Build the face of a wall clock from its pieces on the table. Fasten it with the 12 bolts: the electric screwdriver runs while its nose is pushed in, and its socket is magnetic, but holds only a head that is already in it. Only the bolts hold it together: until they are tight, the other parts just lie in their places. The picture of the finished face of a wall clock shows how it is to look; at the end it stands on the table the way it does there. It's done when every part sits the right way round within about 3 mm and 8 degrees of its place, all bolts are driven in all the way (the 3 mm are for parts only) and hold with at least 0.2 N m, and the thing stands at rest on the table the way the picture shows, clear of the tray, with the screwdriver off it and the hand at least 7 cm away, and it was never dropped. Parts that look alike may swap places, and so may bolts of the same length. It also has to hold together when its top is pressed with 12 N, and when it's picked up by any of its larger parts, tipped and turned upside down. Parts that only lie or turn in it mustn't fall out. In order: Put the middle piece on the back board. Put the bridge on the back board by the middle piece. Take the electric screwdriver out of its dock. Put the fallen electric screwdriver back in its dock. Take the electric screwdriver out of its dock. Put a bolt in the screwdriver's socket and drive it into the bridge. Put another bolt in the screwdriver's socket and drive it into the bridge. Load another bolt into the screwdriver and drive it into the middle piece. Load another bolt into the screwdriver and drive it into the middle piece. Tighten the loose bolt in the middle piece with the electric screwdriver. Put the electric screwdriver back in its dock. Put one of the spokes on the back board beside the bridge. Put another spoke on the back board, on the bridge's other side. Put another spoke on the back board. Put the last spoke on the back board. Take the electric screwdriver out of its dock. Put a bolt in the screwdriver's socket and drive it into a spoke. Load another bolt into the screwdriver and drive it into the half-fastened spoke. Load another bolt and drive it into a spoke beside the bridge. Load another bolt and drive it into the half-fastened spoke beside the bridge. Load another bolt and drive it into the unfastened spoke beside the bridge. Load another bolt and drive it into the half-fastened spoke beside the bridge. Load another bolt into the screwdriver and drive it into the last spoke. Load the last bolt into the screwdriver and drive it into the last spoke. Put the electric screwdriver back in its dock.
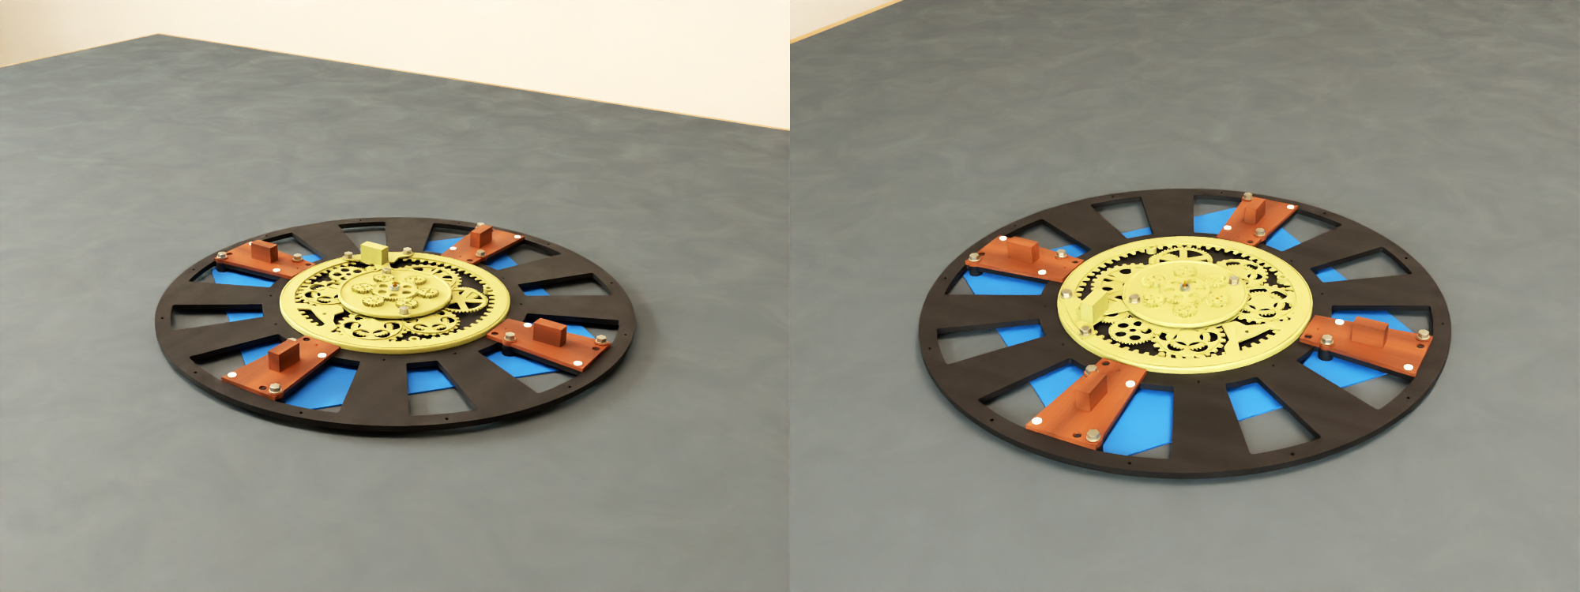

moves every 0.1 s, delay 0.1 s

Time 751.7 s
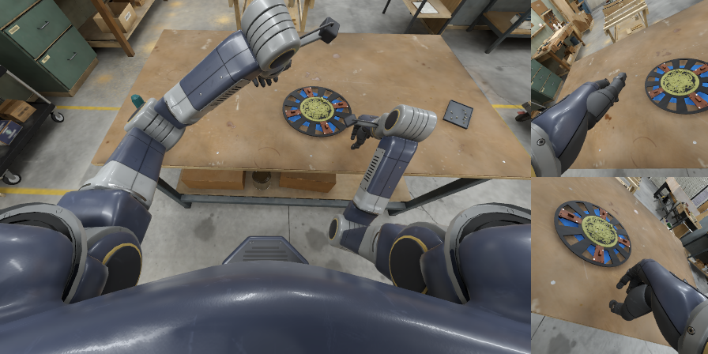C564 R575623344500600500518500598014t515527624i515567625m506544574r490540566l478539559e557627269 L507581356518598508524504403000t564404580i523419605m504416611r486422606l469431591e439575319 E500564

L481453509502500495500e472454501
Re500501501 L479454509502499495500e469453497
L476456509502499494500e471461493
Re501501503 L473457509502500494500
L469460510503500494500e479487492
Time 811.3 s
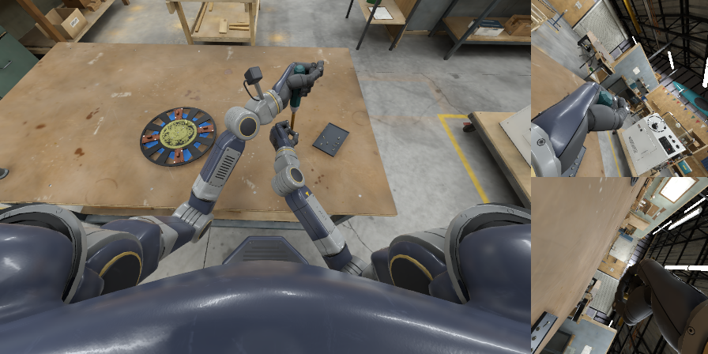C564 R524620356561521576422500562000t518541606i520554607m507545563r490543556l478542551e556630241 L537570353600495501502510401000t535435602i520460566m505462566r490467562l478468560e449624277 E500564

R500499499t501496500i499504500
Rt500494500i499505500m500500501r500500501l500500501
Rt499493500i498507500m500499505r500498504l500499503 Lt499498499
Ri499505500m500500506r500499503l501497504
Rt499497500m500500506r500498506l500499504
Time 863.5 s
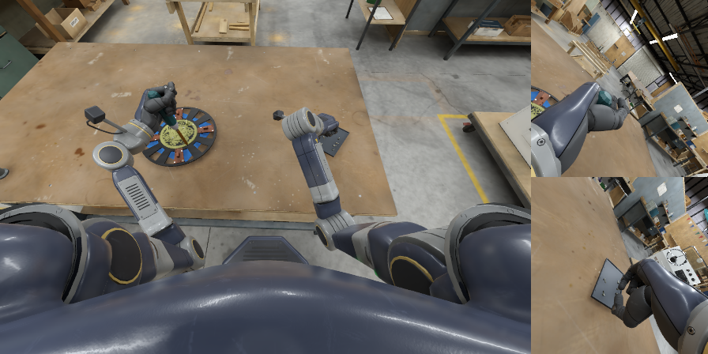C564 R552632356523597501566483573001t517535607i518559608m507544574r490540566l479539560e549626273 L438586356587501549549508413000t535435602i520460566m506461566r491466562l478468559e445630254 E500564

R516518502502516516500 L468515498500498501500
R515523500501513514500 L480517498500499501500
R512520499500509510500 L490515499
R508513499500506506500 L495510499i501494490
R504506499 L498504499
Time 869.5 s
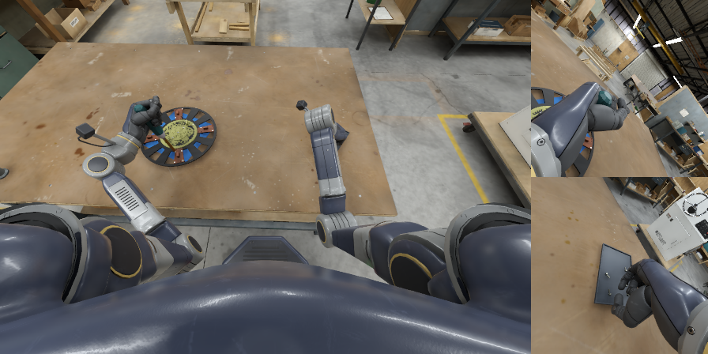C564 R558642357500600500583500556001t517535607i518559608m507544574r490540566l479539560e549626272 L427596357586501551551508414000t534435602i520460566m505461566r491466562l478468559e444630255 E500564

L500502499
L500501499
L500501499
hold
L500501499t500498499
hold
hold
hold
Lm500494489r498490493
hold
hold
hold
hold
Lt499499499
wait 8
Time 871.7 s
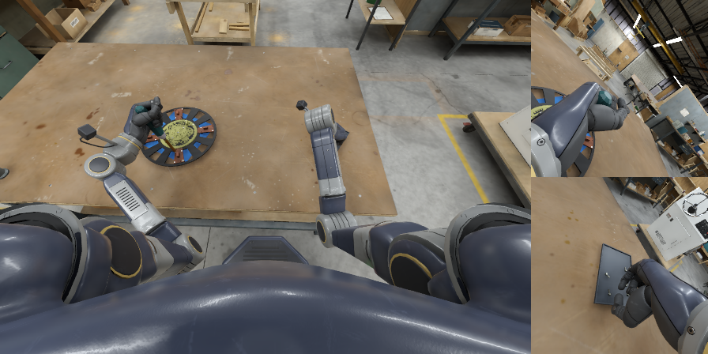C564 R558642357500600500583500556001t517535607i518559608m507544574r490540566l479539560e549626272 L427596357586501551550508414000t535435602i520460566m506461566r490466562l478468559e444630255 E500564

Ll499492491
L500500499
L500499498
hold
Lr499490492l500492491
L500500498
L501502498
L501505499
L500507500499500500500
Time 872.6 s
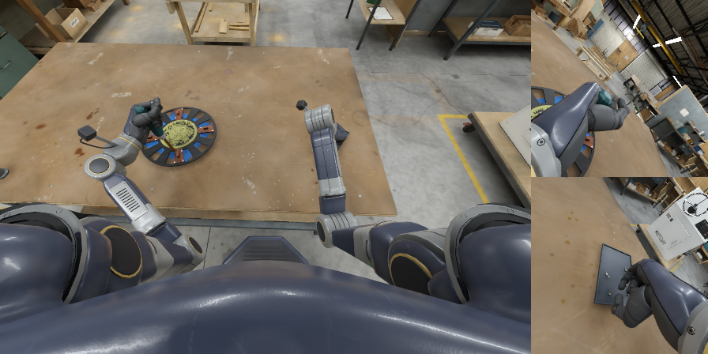C564 R558642357500600500583500556001t517535607i518559608m507544574r490540566l479539560e549626272 L427597356586501551550509414000t535435602i520460566m506461566r491466562l477468559e444630255 E500564

L500508500r499489493l501492491
L500508499
L499507499
L498508500
L498508500
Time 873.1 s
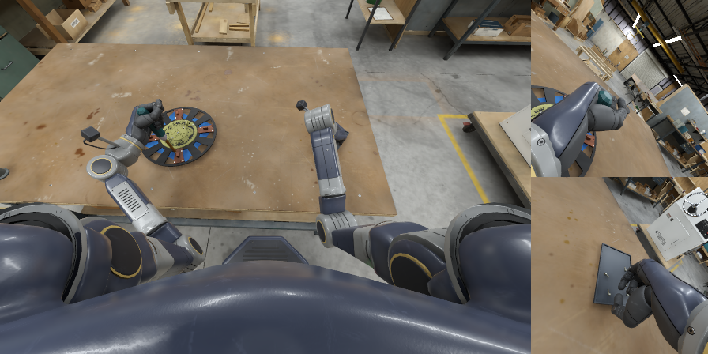C564 R558642357500600500583500556001t517535607i518559608m507544574r490540566l479539560e549626273 L427598357586502551550509414000t535435602i520460566m506461566r491466562l478468559e444630255 E500564

hold
hold
Lt500499500
hold
hold
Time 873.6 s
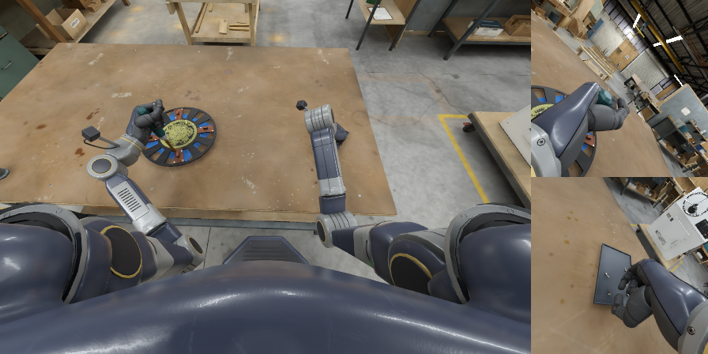C564 R558642357500600500583500556001t517535607i518559608m507544574r490540566l479539560e549626273 L427598357586502551550509414000t535435602i520460566m506461566r491466562l478468559e444630255 E500564

hold
Lt499498499m499494490
hold
Lr498490492
Ll500492491
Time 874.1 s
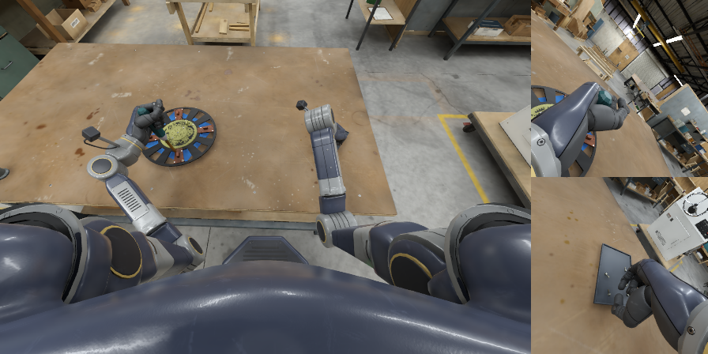C564 R558642357500600500583500556001t517535607i518559608m507544574r490540566l479539560e549626273 L427598357586502551550509414000t535435602i520460566m505461566r491466562l478468559e444630255 E500564

hold
hold
Lt499498498
hold
hold
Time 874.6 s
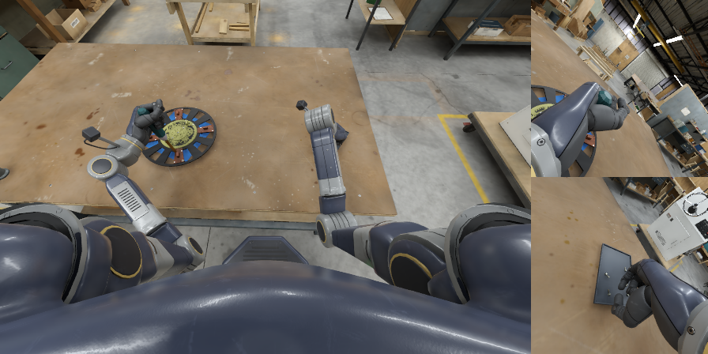C564 R558642357500600500583500556001t517535607i518559608m507544574r490540566l479539560e549626273 L427598357586502551550509414000t535434602i520460566m505461566r491466562l478468559e444630255 E500564

hold
hold
Lt499499499r498489493
Li501493491
Ll499492491
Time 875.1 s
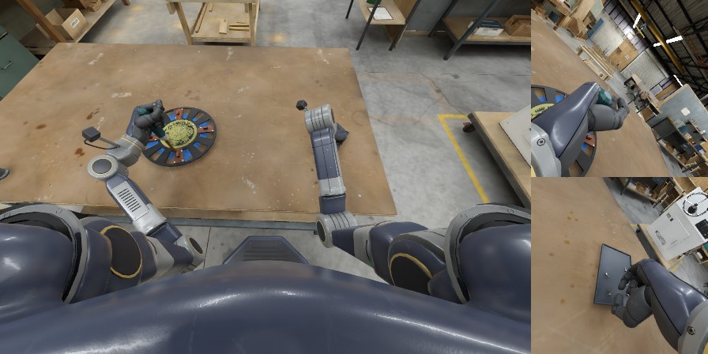C564 R558642357500600500583500556001t517535607i518559608m507544574r490540566l479539560e549626273 L427598357586502551550509414000t535434601i520460566m505461566r490466562l478468559e444630255 E500564

hold
hold
hold
Lt499499500l500492491
hold
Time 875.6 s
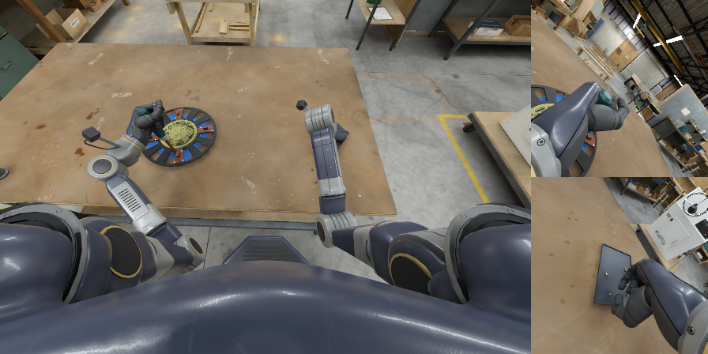C564 R558642357500600500583500556001t517535607i518559608m507544574r490540566l479539560e549626273 L427599357586502551550509414000t534434601i521459566m505461566r490466562l478468559e444630255 E500564

Lr499490492
hold
Li500494490m500494489l500492490
hold
hold
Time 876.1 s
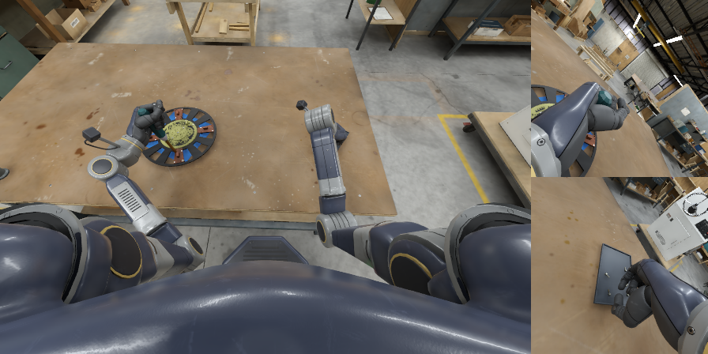C564 R558642357500600500583500556001t517535607i518559608m507544574r490540566l479539560e549626273 L427599357586502551550509414000t534435602i520459566m505461566r491466562l478468559e444630254 E500564

hold
hold
hold
hold
Lr499489493
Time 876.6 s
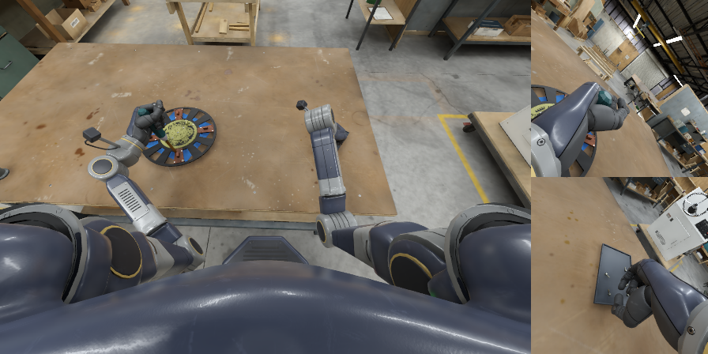C564 R558642357500600500583500556001t517535607i518559608m507544574r490540566l479539560e549626273 L427599357586502551550509414000t534435602i520459566m506461566r491466562l478468559e444630254 E500564

hold
L498502499
L498500499l501492490
L497499505496500498500i501494490
L495499512491500497500t500498499
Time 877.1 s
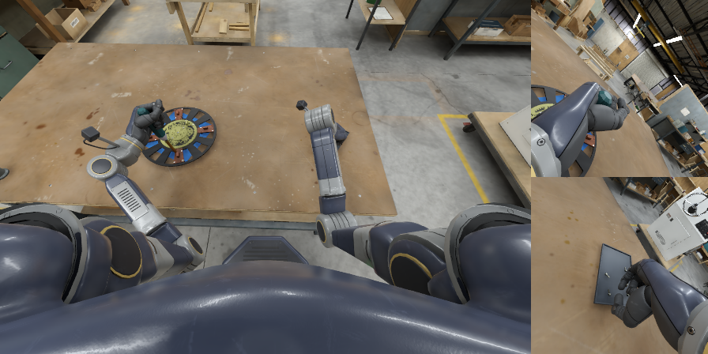C564 R558642357500600500583500556001t517535607i518559608m507544574r490540566l479539560e549626273 L427598357586502551550508414000t534435602i520459566m506461566r491466562l478468559e444630255 E500564

L494502520486500497500l500492491
L493505525483499496500
L493508526482499496500
L494509526482500496500l499490490e480491525
L495508523483500496500
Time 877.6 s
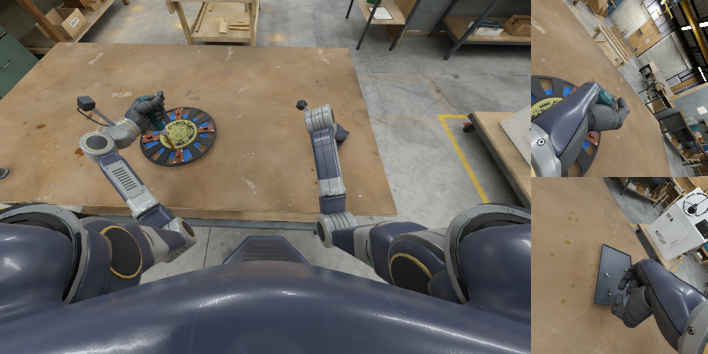C564 R558642357500600500583500556001t517535607i518559608m507544574r490540566l479539560e549626272 L424600369587509549550481416000t535435602i520459566m506461566r491466562l478468559e438627266 E500564

L495506518486499497500r498490493
L498500511492499499500t499499498
L499492503497500500500
L502488497501500501500
L505489493503500501500t500500501
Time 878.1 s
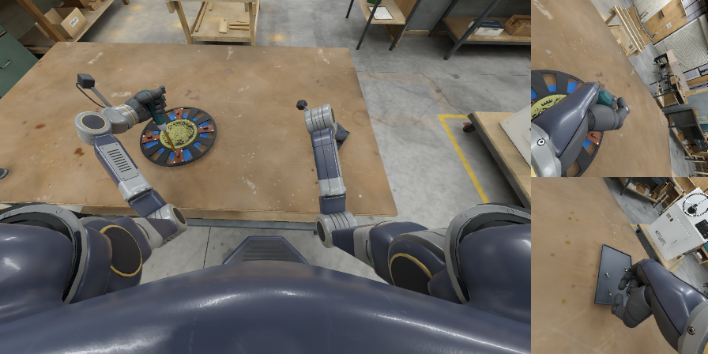C564 R558642357500600500583500556001t517535607i518559608m507544574r490540566l479539560e549626272 L422601376587514547549466420000t534434601i520459566m505461566r490466562l478468559e431623274 E500564

L511487486506500502500
L516481479510500503500
L521476474512500503500
L524474472514500504500
L523475473514500504500
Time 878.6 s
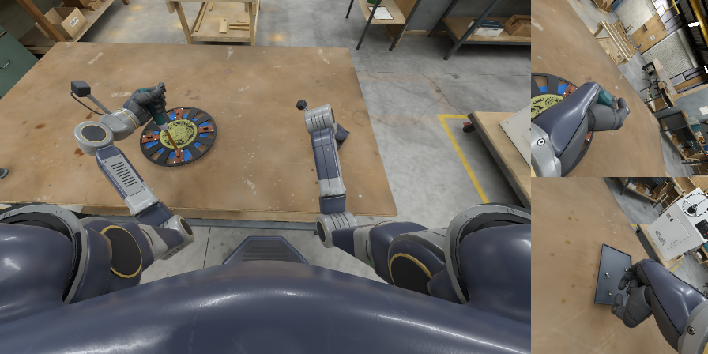C564 R558642357500600500583500556001t517535607i518559608m507544574r490540566l479539560e549626272 L431590365586508550551485415000t535435602i520459566m505461566r490466562l478468559e438628264 E500564

L520478475512500503500
L515483481509501503500
L510488488506501502500
L505494494
hold
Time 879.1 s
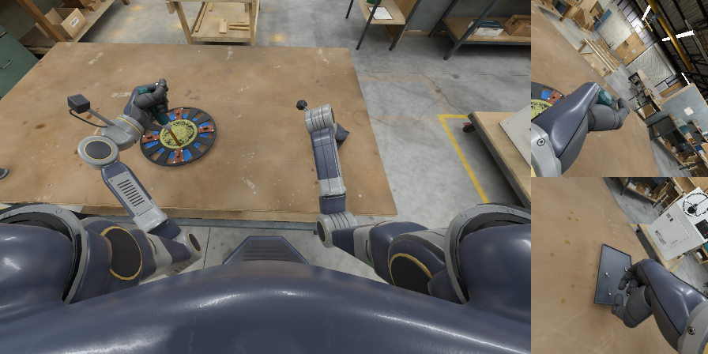C564 R558642357500600500583500556001t517535607i518559608m507544574r490540566l479539560e549626272 L438582357586504551551499414000t535435602i520459566m505461566r490466562l478468559e442630257 E500564

hold
hold
Lr499489492
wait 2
L501499499501500501500
hold
Lr499489493
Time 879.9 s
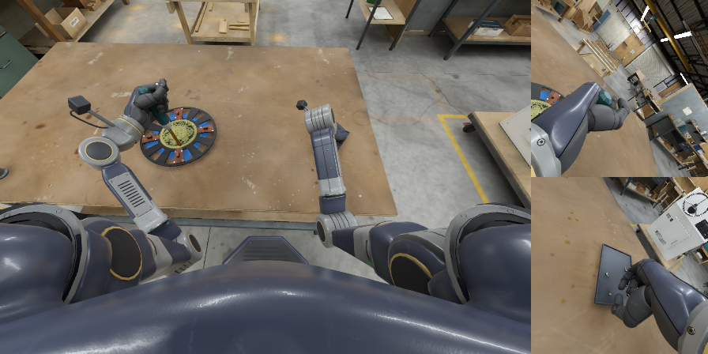C564 R558642357500600500583500556001t517535607i518559608m507544574r490540566l479539560e549626272 L438583357586503551551500414000t535435602i520459566m505461566r491466562l478468559e443630257 E500564

hold
hold
Ll500490490
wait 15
Ll499490490
hold
hold
R501499500
hold
R501499499
hold
hold
Lr498490493
hold
hold
hold
hold
hold
hold
hold
hold
hold
hold
Lr499489493
Li500494489
hold
hold
hold
hold
hold
hold
hold
Li501494490
hold
hold
hold
hold
hold
hold
hold
hold
hold
R500501501
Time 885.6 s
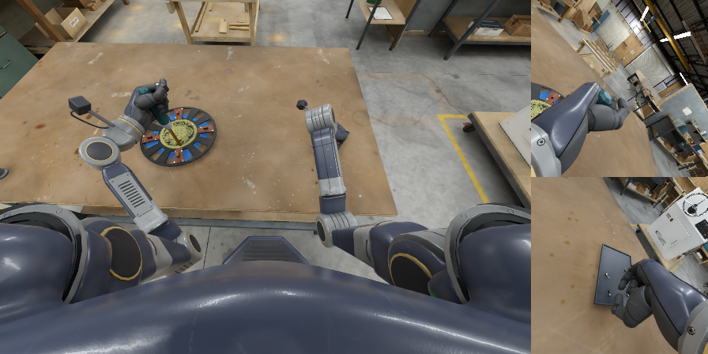C564 R558642357500600500583500556001t517535607i518559608m507544574r490540566l479539560e549626272 L438583357586503551551500414000t535435602i520460566m505461566r491466562l478468559e443630257 E500564

R499502503
R498505506
R498507508
R498508507
R499509505
